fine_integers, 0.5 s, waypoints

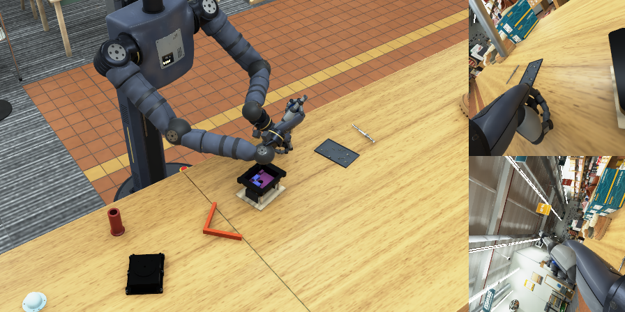R 599 85 346, -58 62 53, 78 60 15, 0, tips 70 93 79, 21 38 76, 6 31 68, -11 30 66, -28 41 75. L 546 122 21, 3 2 -100, -80 -60 -3, 0, tips 18 -40 105, 19 -53 107, 6 -45 63, -10 -43 56, -22 -42 51. Base. Camera 1418 -1171 1415, -48 56 -67, 76 65 -1
59854,8523,34556,-3376,-10009,-9043,0,7003,9250,7950,2138,3773,7570,550,3113,6759,-1119,3000,6632,-2823,4126,7484,54625,12215,2078,-27859,13838,-238,0,1787,-4044,10520,1899,-5340,10712,633,-4473,6284,-1041,-4309,5582,-2167,-4151,5081,0,0,0

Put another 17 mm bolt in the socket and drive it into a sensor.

59780,8589,34650,-3379,-10045,-9041,0,6421,9525,7928,2146,3835,7136,555,3299,6216,-1117,3158,6226,-2830,4095,7231,52414,19291,1652,-27692,14149,-262,0,1802,-4461,10287,2003,-4995,10534,631,-4457,6299,-1063,-4344,5554,-2120,-4147,5080,1,-1,1
